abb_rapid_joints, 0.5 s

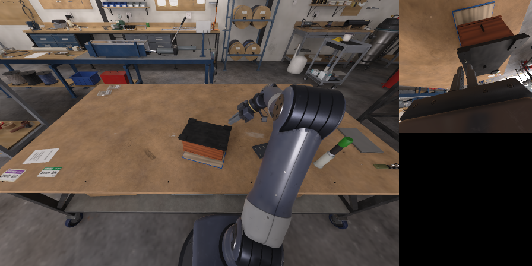R joints 18 36 71 39 81 -105, 567 -17 235, 11 61 -78, -98 19 1, 10. Torso joints 430. Base. Head 0 45. Camera 22 153 698, 70 0 -71, 0 -100 0
MoveAbsJ [17.7,36.3,70.6,38.7,81.1,-105.2], vmax, fine, tool0;
g_MoveTo 10.0;
Set_torso [430.0];
Set_base [0.0,0.0,0.0];
Set_head [0.0,45.4];

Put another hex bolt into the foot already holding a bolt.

MoveAbsJ [21.8,34.3,70.4,40.8,80.7,-78.9], vmax, fine, tool0;
g_MoveTo 15.0;
